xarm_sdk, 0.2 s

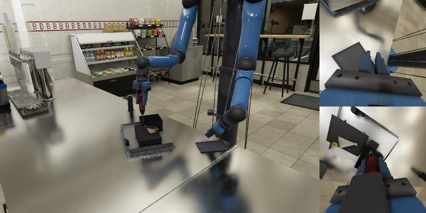R 565 -141 192, 15 4 -99, 26 -97 0, 36. L 385 208 61, -6 -69 -72, -95 -20 26, 16. Base. Camera 1234 821 597, -60 -72 -35, -76 65 -3
right.set_servo_cartesian([565.4, -141.1, 191.6, -179.9, -9.1, 15.0])
right.set_gripper_position(323)
left.set_servo_cartesian([385.0, 208.0, 60.8, 160.2, -39.7, -65.3])
left.set_gripper_position(147)
base.move(0.0, 0.0, 0.0)

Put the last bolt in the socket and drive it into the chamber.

right.set_servo_cartesian([565.8, -141.0, 192.3, -179.9, -9.0, 15.0])
right.set_gripper_position(4)
left.set_servo_cartesian([385.1, 208.0, 60.8, 160.2, -39.7, -65.3])
base.move(0.0, 0.1, 0.0)
